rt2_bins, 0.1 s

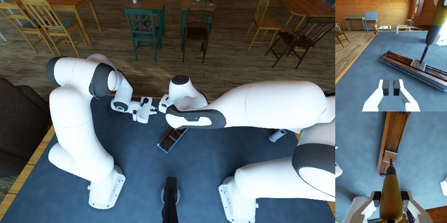R 347 -4 242, 0 0 -100, -33 -94 0, 34. L 479 145 119, 0 -99 -15, -100 0 0, 8. Camera -87 7 904, 58 5 -81, 9 -100 0

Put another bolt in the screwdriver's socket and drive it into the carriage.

0 128 128 127 128 128 128 255 130 144 127 138 138 128 227
